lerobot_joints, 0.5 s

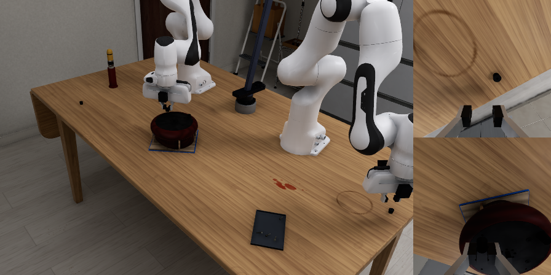R joints 16 9 22 145 -6 27 12, 414 -64 123, 1 1 -100, -53 85 1, 13. L joints -58 15 -14 145 12 21 -29, 182 801 78, 0 -1 -100, -80 60 -1, 28. Camera 1236 1090 859, -57 -63 -53, -75 66 3
{"right_j1.pos": 16.3, "right_j2.pos": 8.7, "right_j3.pos": 22.5, "right_j4.pos": 145.2, "right_j5.pos": -6.2, "right_j6.pos": 26.6, "right_j7.pos": 11.9, "right_grip.pos": 17, "left_j1.pos": -58.4, "left_j2.pos": 15.4, "left_j3.pos": -14.2, "left_j4.pos": 144.8, "left_j5.pos": 11.6, "left_j6.pos": 21.1, "left_j7.pos": -29.4, "left_grip.pos": 35}

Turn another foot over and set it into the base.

{"right_j1.pos": 16.3, "right_j2.pos": 8.7, "right_j3.pos": 22.5, "right_j4.pos": 145.2, "right_j5.pos": -6.2, "right_j6.pos": 26.6, "right_j7.pos": 12.0, "right_grip.pos": 12, "left_j1.pos": -62.7, "left_j2.pos": 19.5, "left_j3.pos": -13.2, "left_j4.pos": 143.8, "left_j5.pos": 14.3, "left_j6.pos": 17.6, "left_j7.pos": -35.2, "left_grip.pos": 35}
